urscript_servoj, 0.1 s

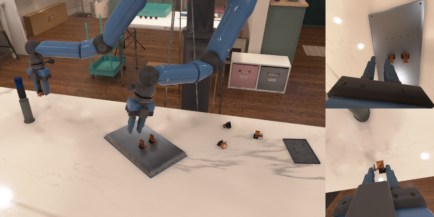R joints 72 30 65 4 -95 -69, 263 -719 67, 6 2 -100, -3 -100 -2, 35. L joints -38 28 75 7 -90 74, 514 -153 107, 11 -24 -96, -57 78 -26, 26. Torso joints 688. Camera 1369 166 747, -83 -20 -52, -24 97 0
servoj([1.2485, 0.5310, 1.1308, 0.0616, -1.6612, -1.2071]) # right
rq_move(160) # right
servoj([-0.6546, 0.4801, 1.3147, 0.1263, -1.5650, 1.2953]) # left
rq_move(183) # left
set_torso([0.688])

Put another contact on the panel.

servoj([1.2210, 0.4504, 1.2738, 0.1751, -1.7399, -1.2882]) # right
rq_move(185) # right
servoj([-0.6274, 0.4557, 1.3607, 0.2614, -1.4626, 1.0365]) # left
